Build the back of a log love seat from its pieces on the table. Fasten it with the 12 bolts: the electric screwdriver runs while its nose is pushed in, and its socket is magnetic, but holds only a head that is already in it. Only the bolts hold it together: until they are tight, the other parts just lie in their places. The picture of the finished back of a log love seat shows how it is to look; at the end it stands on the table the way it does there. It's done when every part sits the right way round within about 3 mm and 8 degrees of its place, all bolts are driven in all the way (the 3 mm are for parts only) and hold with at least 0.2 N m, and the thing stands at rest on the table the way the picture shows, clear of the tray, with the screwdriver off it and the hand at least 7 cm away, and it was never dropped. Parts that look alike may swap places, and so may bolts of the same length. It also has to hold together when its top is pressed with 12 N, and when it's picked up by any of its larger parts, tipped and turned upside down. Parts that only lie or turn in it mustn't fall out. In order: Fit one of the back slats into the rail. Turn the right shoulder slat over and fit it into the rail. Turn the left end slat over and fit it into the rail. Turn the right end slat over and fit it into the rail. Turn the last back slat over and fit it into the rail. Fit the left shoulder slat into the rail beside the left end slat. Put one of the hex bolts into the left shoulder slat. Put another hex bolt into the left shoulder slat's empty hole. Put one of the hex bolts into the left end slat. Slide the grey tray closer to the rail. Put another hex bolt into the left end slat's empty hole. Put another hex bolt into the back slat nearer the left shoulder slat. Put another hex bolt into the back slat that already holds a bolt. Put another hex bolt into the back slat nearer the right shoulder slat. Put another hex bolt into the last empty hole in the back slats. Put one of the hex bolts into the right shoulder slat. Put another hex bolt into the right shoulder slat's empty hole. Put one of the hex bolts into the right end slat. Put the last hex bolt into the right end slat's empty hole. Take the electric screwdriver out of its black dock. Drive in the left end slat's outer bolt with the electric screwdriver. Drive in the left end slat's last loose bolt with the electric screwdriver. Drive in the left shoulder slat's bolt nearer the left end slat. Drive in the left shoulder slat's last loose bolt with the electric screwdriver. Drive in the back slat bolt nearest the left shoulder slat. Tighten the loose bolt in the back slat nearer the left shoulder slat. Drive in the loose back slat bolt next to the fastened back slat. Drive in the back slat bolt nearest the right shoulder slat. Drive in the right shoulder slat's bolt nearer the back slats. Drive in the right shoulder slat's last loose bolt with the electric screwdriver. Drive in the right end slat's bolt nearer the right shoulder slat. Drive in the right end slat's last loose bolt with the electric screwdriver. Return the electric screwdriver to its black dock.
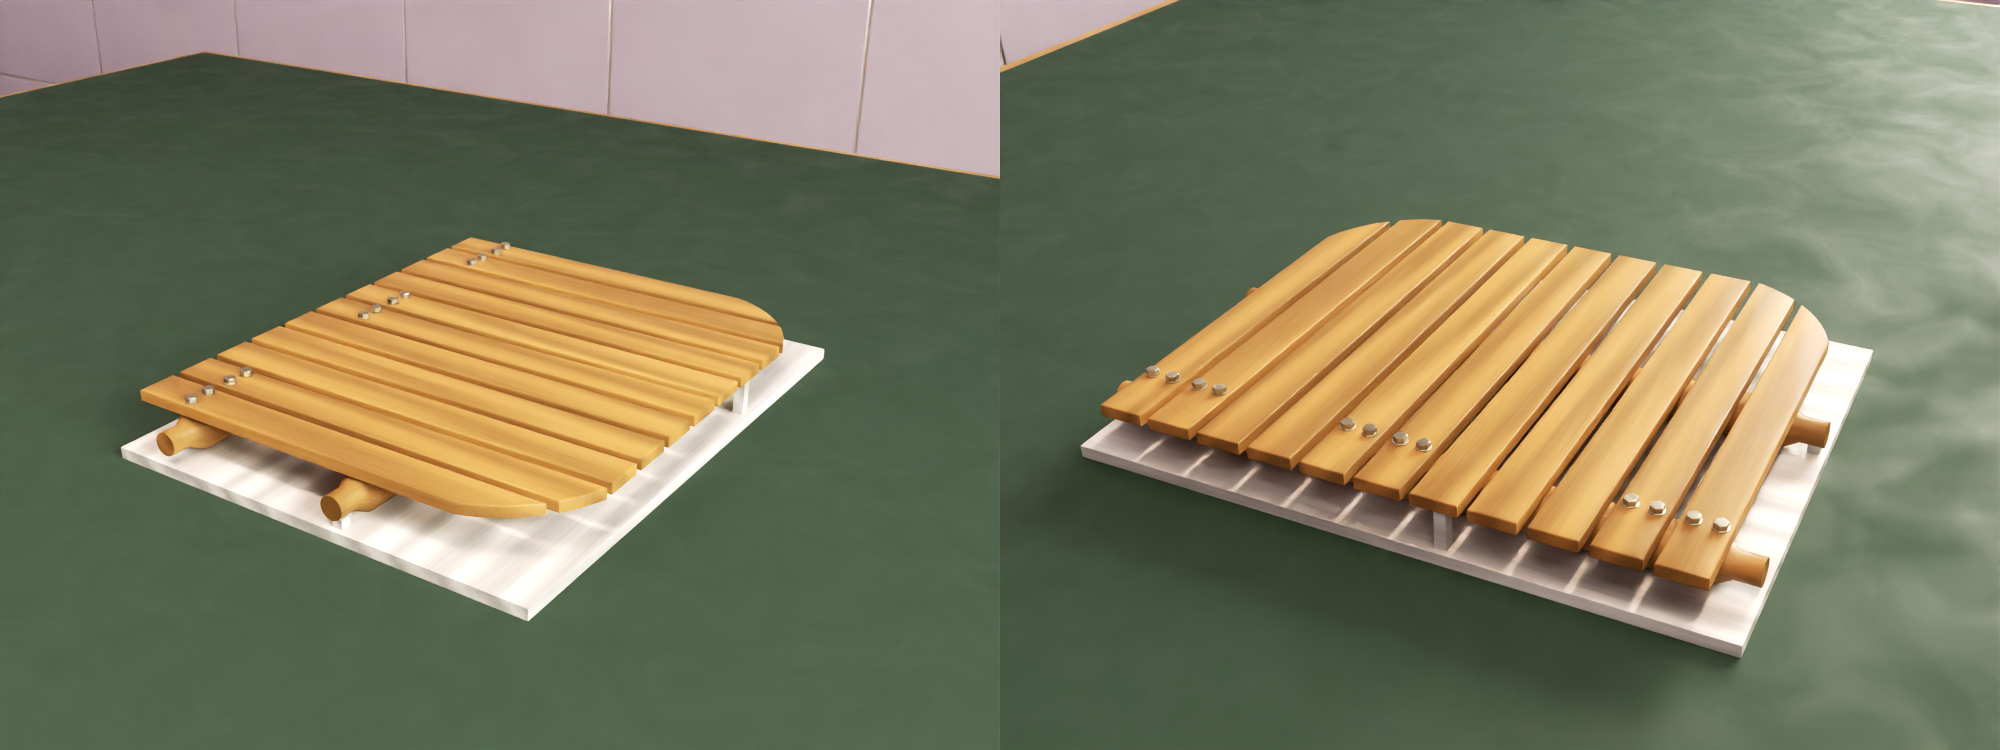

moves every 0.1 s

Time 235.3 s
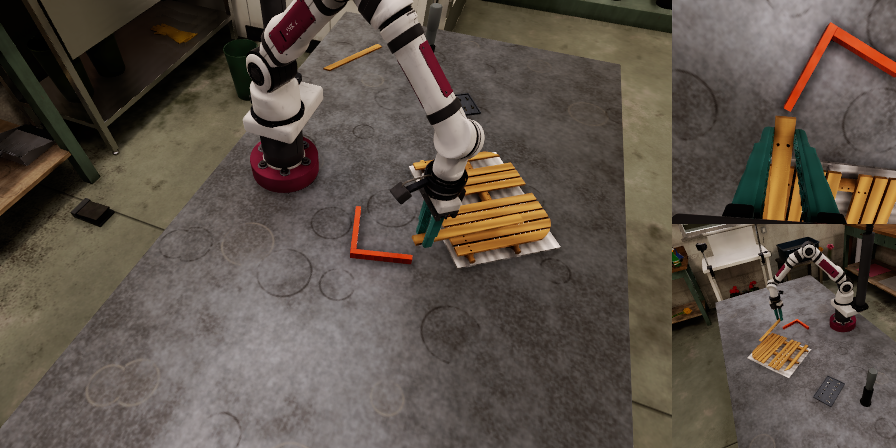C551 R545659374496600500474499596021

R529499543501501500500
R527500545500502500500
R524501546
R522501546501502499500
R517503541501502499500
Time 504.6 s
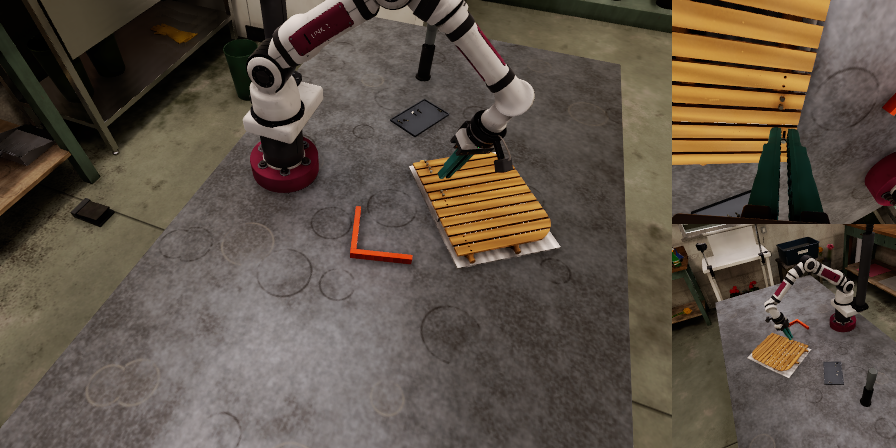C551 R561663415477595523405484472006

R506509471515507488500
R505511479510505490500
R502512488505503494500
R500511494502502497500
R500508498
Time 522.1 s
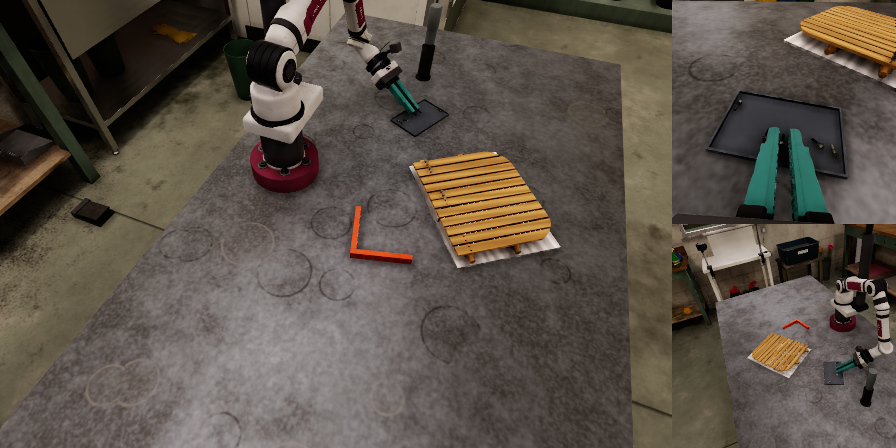C551 R556678497564553444434500425010

hold
R499500499
hold
hold
R500500499
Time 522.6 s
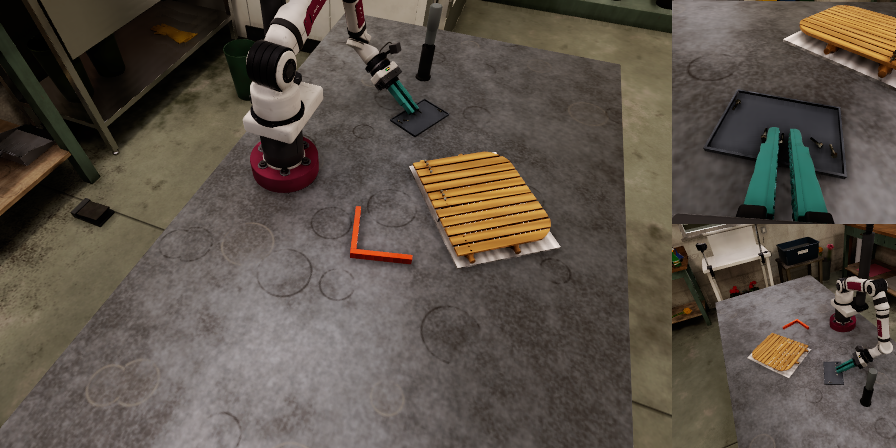C551 R555678496564553444434500425010

hold
R499501500
R499502500
R500502500
R500502500
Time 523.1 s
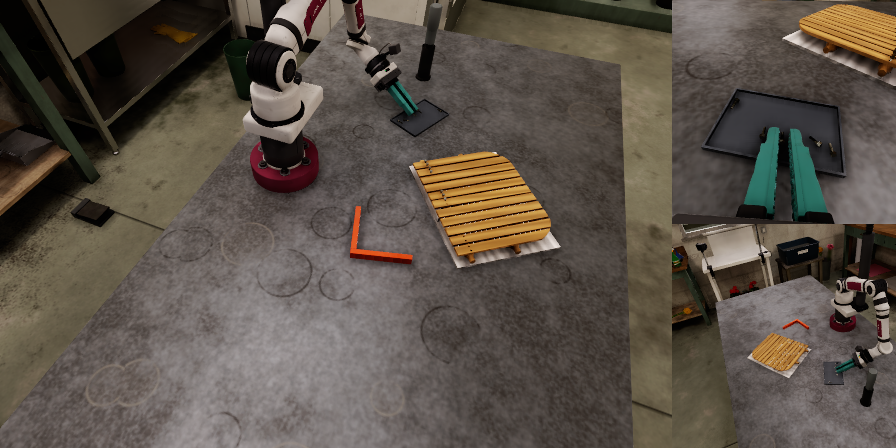C551 R555679496564553444434500425010

R500502500
R500502501
hold
hold
hold
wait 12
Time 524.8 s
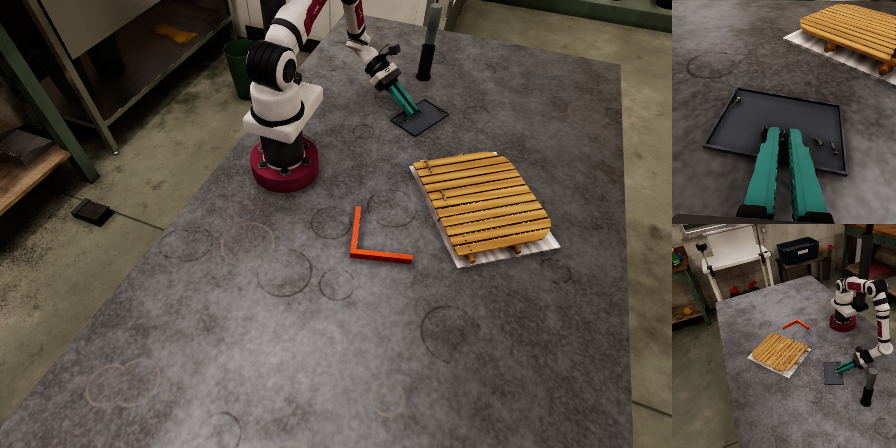C551 R555679497564552444434500425010

R500502499500499501497
hold
R500502499500500500506
R500502499500500500506
hold
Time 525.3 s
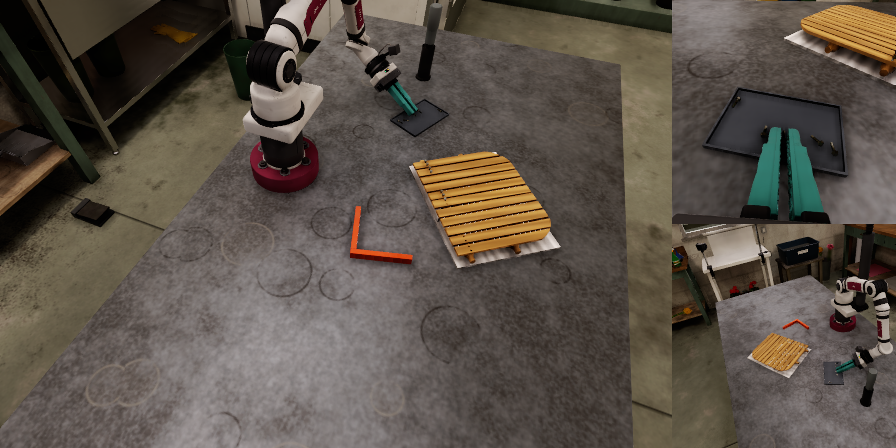C551 R555679496564552444434500425007

hold
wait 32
R500501500500501501490
R500499499
R500496499
R501491497
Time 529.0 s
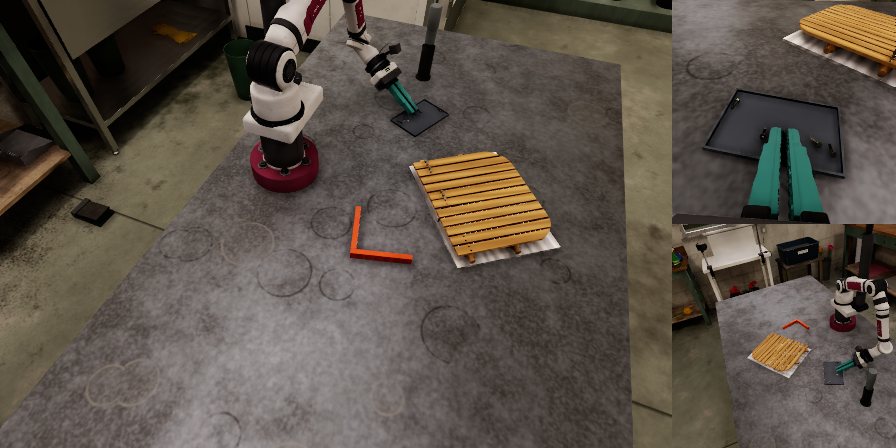C551 R555678496564553444434500425006

R502487494500502501500
R503485486499505504500
R504483477498508507500
R505483466497512511500
R505484458497515514500
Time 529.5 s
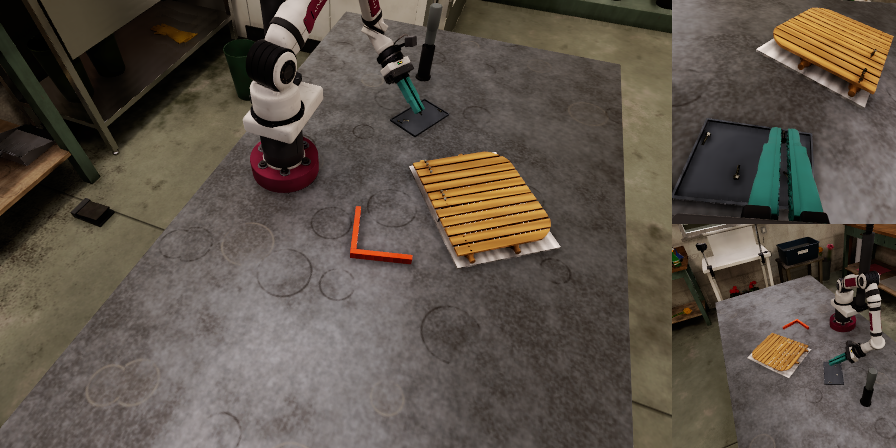C551 R557669484547559435425488435006

R503486453499517516500
R502488451500518518500
R499489450503519519500
R496491450507520520500
R494492452512520521500
